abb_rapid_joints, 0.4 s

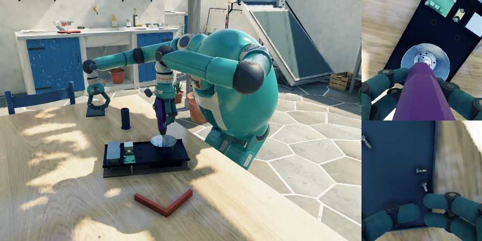R joints 58 71 -35 76 83 -94 -152, 497 -445 22, -14 8 -99, -96 24 16, 4, tips 0 -11 129, 12 10 130, -12 10 130. L joints 96 68 -61 119 -88 94 -8, 441 176 173, 5 2 -100, 14 -99 -1, 20, tips 0 20 145, 12 -22 146, -12 -12 143. Torso joints 422. Base. Camera 892 1031 590, -48 -78 -39, -86 52 1
T_ROB_R: MoveAbsJ [57.7,71.1,-34.9,76.4,82.6,-93.6,-152.1], vmax, fine, tool0;
T_ROB_R: g_MoveTo 3.8;
T_ROB_R: Set_thumb [0.0,-10.9,129.4];
T_ROB_R: Set_index [11.5,10.2,130.5];
T_ROB_R: Set_middle [-11.5,9.9,130.4];
T_ROB_L: MoveAbsJ [96.2,68.0,-61.3,119.4,-87.7,94.5,-8.4], vmax, fine, tool0;
T_ROB_L: g_MoveTo 20.1;
T_ROB_L: Set_thumb [0.0,19.8,144.7];
T_ROB_L: Set_index [11.5,-22.1,145.8];
T_ROB_L: Set_middle [-11.5,-12.5,143.4];
Set_torso [421.7];
Set_base [0.0,0.0,0.0];

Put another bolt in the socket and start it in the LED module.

T_ROB_R: MoveAbsJ [57.8,71.0,-34.9,75.9,82.6,-93.6,-152.5], vmax, fine, tool0;
T_ROB_R: g_MoveTo 3.9;
T_ROB_R: Set_thumb [0.0,-10.6,129.1];
T_ROB_R: Set_index [11.5,9.4,130.2];
T_ROB_R: Set_middle [-11.5,9.3,130.6];
T_ROB_L: MoveAbsJ [96.1,67.7,-61.8,119.4,-88.3,94.8,-8.6], vmax, fine, tool0;
T_ROB_L: g_MoveTo 0.0;
T_ROB_L: Set_thumb [0.0,1.7,137.4];
T_ROB_L: Set_index [11.5,-5.5,140.5];
T_ROB_L: Set_middle [-11.5,-7.6,142.4];
Set_base [-0.4,-0.2,0.0];
